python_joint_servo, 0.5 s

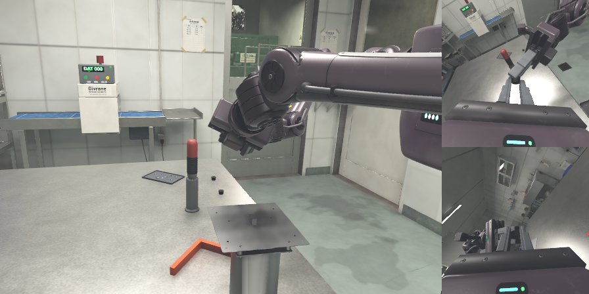R joints 28 96 -72 128 40 12 133, 485 -236 301, 80 60 7, 32 -32 -89, 18. L joints 88 17 -89 89 -33 17 49, 491 -211 297, -3 -87 -50, -87 26 -41, 17. Torso joints 710. Base. Camera 681 396 447, -26 -93 -25, -96 27 3
right.servo_j([0.493, 1.681, -1.257, 2.239, 0.693, 0.205, 2.320])
right.gripper.move(0.018)
left.servo_j([1.533, 0.303, -1.547, 1.546, -0.569, 0.294, 0.856])
left.gripper.move(0.017)
torso.move(0.710)
base.move(0.000, 0.000, 0.000)

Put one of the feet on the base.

right.servo_j([0.493, 1.679, -1.257, 2.237, 0.695, 0.208, 2.318])
right.gripper.move(0.030)
left.servo_j([1.533, 0.303, -1.546, 1.543, -0.570, 0.297, 0.859])
left.gripper.move(0.000)
